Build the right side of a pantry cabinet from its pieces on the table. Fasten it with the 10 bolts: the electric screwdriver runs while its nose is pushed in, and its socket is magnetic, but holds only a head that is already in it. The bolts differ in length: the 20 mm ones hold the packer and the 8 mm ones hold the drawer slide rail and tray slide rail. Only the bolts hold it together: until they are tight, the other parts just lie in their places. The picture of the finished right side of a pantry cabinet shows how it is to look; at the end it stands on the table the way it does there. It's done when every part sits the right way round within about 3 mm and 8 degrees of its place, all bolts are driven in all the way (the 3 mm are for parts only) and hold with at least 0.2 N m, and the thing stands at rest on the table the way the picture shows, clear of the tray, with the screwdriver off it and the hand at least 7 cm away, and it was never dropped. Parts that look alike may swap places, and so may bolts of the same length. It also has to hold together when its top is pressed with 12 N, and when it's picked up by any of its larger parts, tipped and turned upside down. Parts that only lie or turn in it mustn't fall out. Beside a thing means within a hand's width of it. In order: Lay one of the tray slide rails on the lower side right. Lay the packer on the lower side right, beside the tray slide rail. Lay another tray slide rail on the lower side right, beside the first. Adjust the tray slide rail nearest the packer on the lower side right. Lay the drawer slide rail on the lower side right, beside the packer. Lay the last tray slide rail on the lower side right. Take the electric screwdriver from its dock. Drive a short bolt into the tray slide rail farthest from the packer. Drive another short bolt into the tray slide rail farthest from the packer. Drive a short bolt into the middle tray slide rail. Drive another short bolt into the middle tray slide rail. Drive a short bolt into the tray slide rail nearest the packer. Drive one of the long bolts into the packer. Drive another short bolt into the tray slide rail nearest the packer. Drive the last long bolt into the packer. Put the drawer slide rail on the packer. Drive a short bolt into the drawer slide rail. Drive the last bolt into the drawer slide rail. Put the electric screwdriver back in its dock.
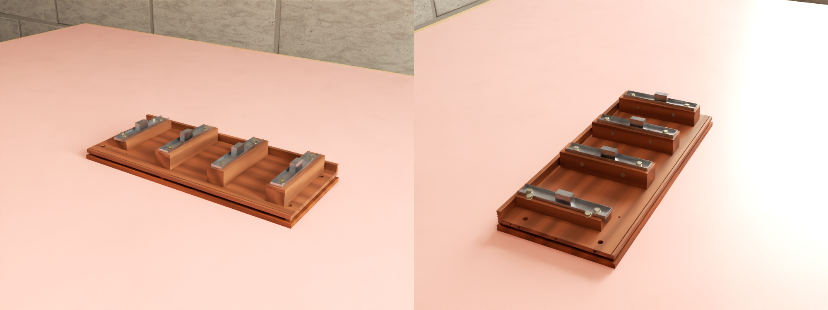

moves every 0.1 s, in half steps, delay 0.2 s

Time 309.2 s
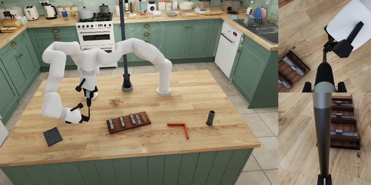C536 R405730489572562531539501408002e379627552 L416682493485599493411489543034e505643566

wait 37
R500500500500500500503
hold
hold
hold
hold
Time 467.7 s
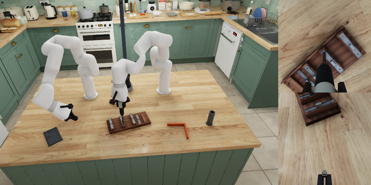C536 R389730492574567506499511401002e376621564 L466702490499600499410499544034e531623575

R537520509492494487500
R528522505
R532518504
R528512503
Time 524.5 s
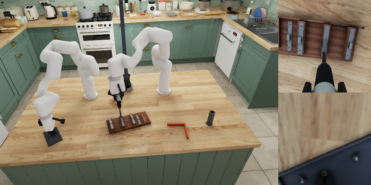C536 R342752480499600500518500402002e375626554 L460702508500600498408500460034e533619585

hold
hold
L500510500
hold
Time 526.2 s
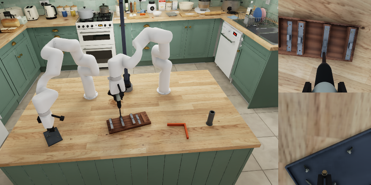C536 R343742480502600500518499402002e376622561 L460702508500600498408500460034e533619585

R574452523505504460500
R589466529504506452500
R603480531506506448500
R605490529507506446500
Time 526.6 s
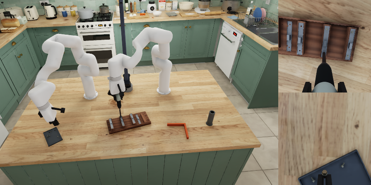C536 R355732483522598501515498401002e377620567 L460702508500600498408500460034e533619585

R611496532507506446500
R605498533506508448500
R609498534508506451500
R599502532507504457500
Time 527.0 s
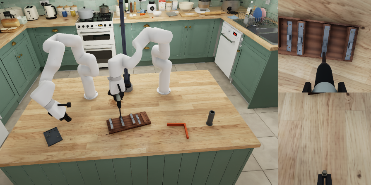C536 R379730491558581504509498400002e378619569 L460702508500600498408500460034e533619585

R581506528506504465500
R562510522503504474500
R541518513502502484500
R530522506
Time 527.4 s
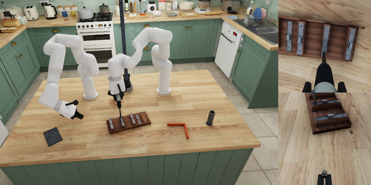C536 R396731496576565505506500400002e377619567 L460702508500600498408500460034e533619585

R526520501
R524514503
R514510504
R506504501
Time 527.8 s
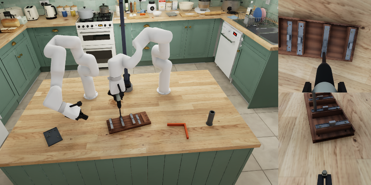C536 R401734497578562505506501400002e377620565 L460702508500600498408500460034e533619585

R500500498
hold
hold
hold
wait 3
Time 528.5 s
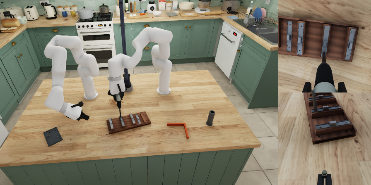C536 R402735497578562505506501400002e378620565 L460702508500600498408500460034e533619585

hold
L502510502
L504506502498496504500
L510502503497490506500
L519502508497492512500
L529506512494496517500
L538508517491500523500
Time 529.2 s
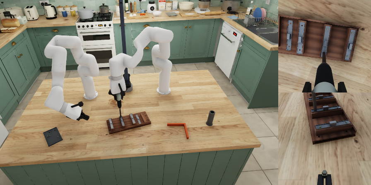C536 R402735497578562505506501400002e378620565 L462701509496600496410495456034e536618588

L544510520489500525500
L548514522486500529500
L546518520488500529500
L542518517489500527500
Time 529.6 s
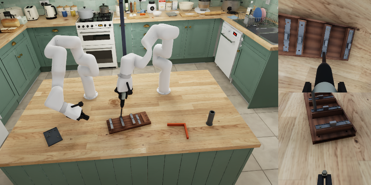C536 R402735497578562505506501400002e377620565 L470702513478597488413476457034e549615599

L538516517489500523500
L526510515492500517500
L519502510494500513500
L509486505
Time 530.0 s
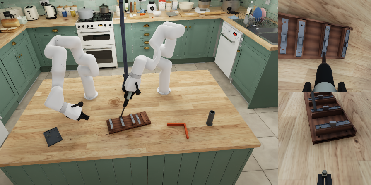C536 R402735497578562505506501400002e378620565 L478705516462591481419458460034e559616607

L502464500
L493436495502498502500
L485424494504496500500
L467422488508494501500
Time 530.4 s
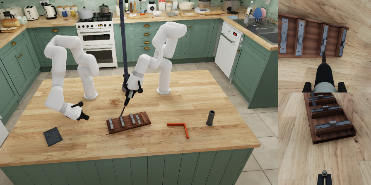C536 R402735497578562505506501400002e378620565 L479700516460589480420455460034e562616610

L450426480510492501500
L431440475512490500500
L417450471512490500500
L409464470512490500500
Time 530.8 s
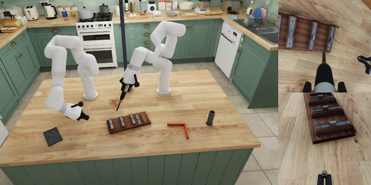C536 R402735497578563505506501400002e378620565 L469684513461591484423458452034e557615607

L405472470512490501500
L399476469512490501500
L401478468510490501500
L398484465510490501500
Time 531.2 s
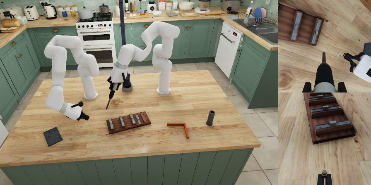C536 R402735497578563505506501400002e378620565 L450679507462592490426464443034e543616594

L403496468510490501500
L421512472508492501500
L440522480506494503500
L467530490
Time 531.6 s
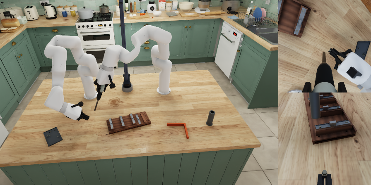C536 R402735497578563505506501400002e378620565 L431679500463593495430469436034e528622580

L487530494
L496518498
hold
hold
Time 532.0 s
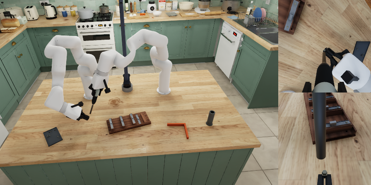C536 R402735497578562505506501400002e378620565 L426685499463593496431469434034e525624577

hold
hold
hold
hold
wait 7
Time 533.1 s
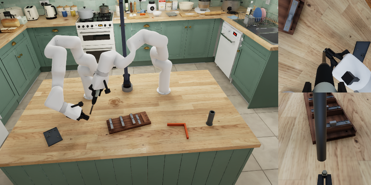C536 R402735497578562505506501400002e378620565 L426685499463593495431469435034e525624578

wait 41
R500498500
R502494502
R504492502
R503490504
R504490502
R504488500
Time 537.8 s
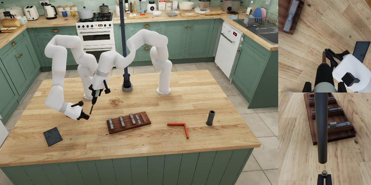C536 R403734498578562505506501400002e378620566 L426685499463593495431469434034e525624578

R506490501
R506488501
R504490502
R502492500
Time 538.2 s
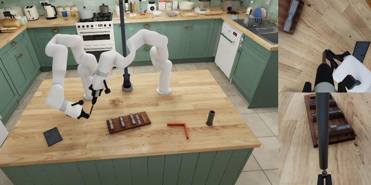C536 R404731498578563505506501400002e379619568 L426685499463593495431469434034e525624578

R502496500
R502496500
hold
R500498500
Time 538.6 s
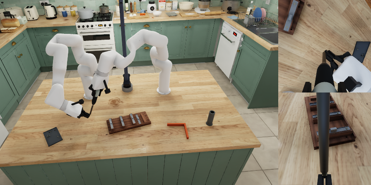C536 R404730498578562505506501400002e379619569 L426685499463593495431469434034e525624578

R500498500
R500496500
hold
R502496500
L500500500500500498500
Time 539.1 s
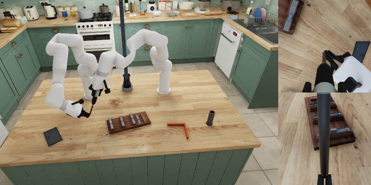C536 R404730498578563505506501400002e379618569 L426684499462593495431469435034e525624578

R500500500 L500498500500500500500
hold
hold
hold
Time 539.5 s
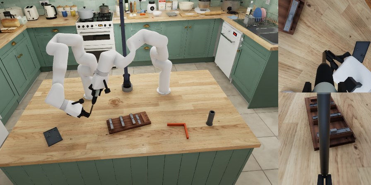C536 R404729498578563505506501400002e379618569 L427684499462593495431469434034e525624578

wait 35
L498500500500502500500
L498500500494514499500
L500500500488528500500
L502500500484536500500
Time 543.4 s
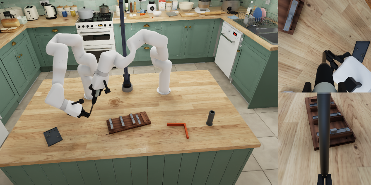C536 R404729498578563505506501400002e379618569 L426684499463593496430469435034e525624577

R502498500 L500498500486536500500
L500498500484538500500
R500500500 L500498500484536500500
L500498500484538500500
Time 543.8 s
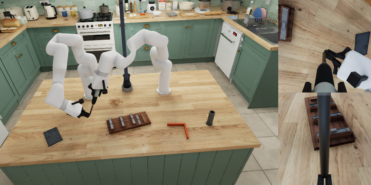C536 R404729498578562505506501400002e380618570 L426684499462592495417464458034e526624577

L500498500484536500500
L500498500484538500500
L500498500484536500500
L498498500484538500500
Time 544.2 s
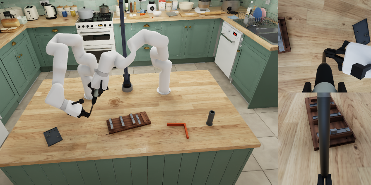C536 R404729498578562505506501400002e380618570 L426684499461592495409461486034e527624577

L500498500484536500500
L500498498486536502500
L500498500484536500500
L498498500484538500500
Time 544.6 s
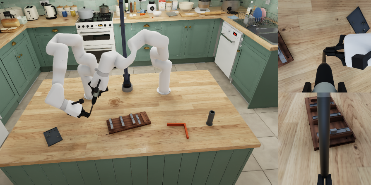C536 R404729498578562505506501400002e380618570 L426684499461592496408461512034e527624577

L500498500484538500500
L500498498484538502500
L500498500486534500500
L500498500496510501500
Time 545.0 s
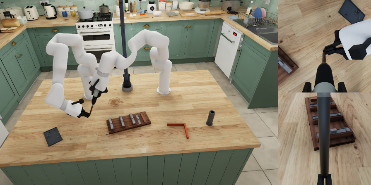C536 R404729498578562505506501400002e380618570 L426684499460592496415465539034e528624576

L500500500506484503500
L498500500508480503500
L498500500504488500500
L498500500
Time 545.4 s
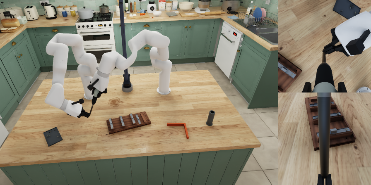C536 R404729498578563505506501400002e380618570 L426685499460591496418466546034e528623576

hold
hold
hold
hold
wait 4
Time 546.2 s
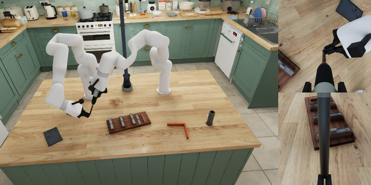C536 R404729498578563505506501400002e380618570 L426685499460592496417466543034e528624576

hold
hold
hold
hold
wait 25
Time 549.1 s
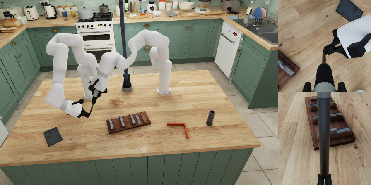C536 R404729498578563505506501400002e380618570 L426685499460592496417465543034e528624576

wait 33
R500500500500500498514
R500500500500500498503
hold
hold
R500500500
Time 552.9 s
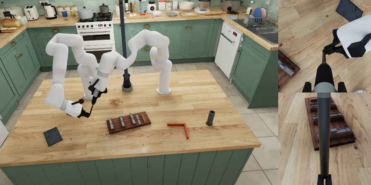C536 R404729498578562505506501400008e379619569 L426685499460592496417465543034e528624576

hold
R498500500 L502494500
R482500498 L504480500
R464500496502502502500 L510464499
R452500494506506503500 L529456498500500496500
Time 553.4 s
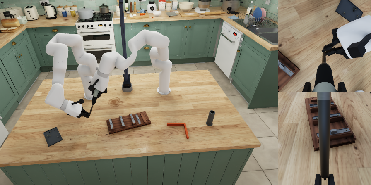C536 R404729498578562505506501400008e379619569 L426685499460592496417465543034e528624576

R451500492513508506500 L553464495501500492500
R449502490523516509500 L584482492500500486500
R447502487531522514500 L603498495500500482500
R449502490538530517500 L611510496503500478500
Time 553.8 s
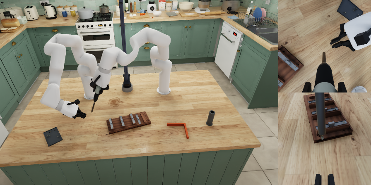C536 R395729497577564506502507400008e377620567 L433677499463593496415468543034e532621579

R449502490544536522500 L616516494503500476500
R447502489545540524500 L616518492503500476500
R449504492545540524500 L614520492503500476500
R445504489543544526500 L614526492501500476500
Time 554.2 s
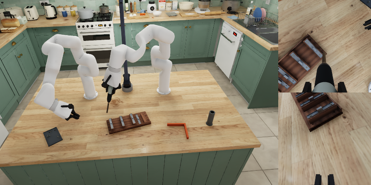C536 R384730494570571508477533408008e376620566 L456680498478597497411481543034e538618584

R449504490541544523500 L608534493501500478500
R449500488539544525500 L589544495502500482500
R447500489537544525500 L567550494501500488500
R449500490537546527500 L539550497501500492500
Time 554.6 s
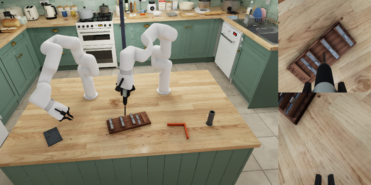C536 R373731492560579511445551434008e375621564 L479686496494600498410495543034e542617588

R447500491537550527500 L516540498
R449498490533550526500 L500520500
R447500491531550528500 L498508500
R449504492529550528500
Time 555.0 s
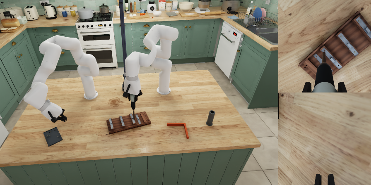C536 R362730490549586514419551471008e375622562 L486695495498600498410499543034e542617587

R451504488529550528500
R449510490529552530500 L500498500
R451510488525552529500
R453518492523552529500
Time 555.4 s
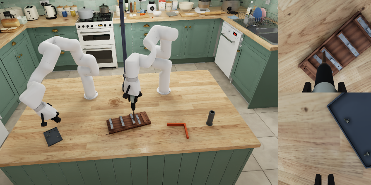C536 R351731488538591517408536512008e375623558 L486696495498600498410499543034e542617587

R452522494521552529500
R463532491517546526500
R467538492513538524500
R475546493510528517500
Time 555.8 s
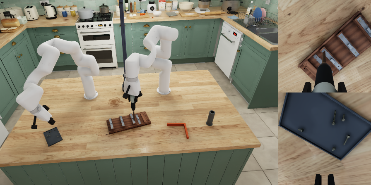C536 R343734486527594520413515547008e375625555 L486696495498600498409499543034e542617587

R487546494505516511500
R492546499501508504500
R496536501
R500522500500500502500
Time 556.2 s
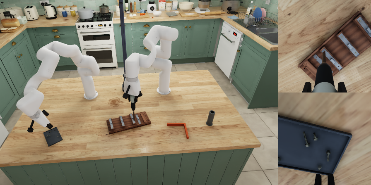C536 R337743485520595522424501565008e375629549 L486696495498600498409499543034e542617587

hold
hold
R498498500
hold
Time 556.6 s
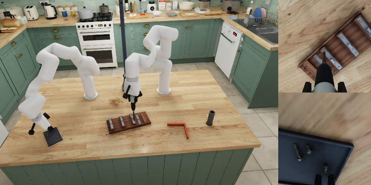C536 R337749485519596522425500566008e374631547 L486696495498600498409499543034e542617587

hold
hold
hold
hold
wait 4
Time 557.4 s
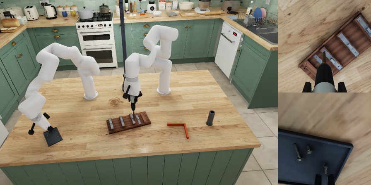C536 R337748485519596522424500566008e374631547 L486696495498600498409499543034e542617587

hold
hold
hold
hold
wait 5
